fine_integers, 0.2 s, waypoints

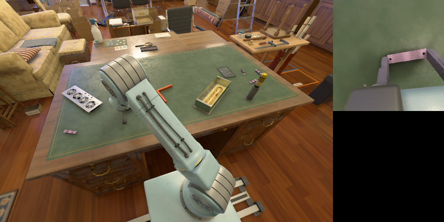R 617 254 778, 48 9 -87, 20 -98 0, 69. Base. Camera 14 161 1413, 62 -20 -76, -30 -95 0
61749,25425,77778,-29805,-2966,-7748,6921,0,0,0

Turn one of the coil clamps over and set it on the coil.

61573,25437,77967,-29873,-3998,-6775,5949,-1,-15,0
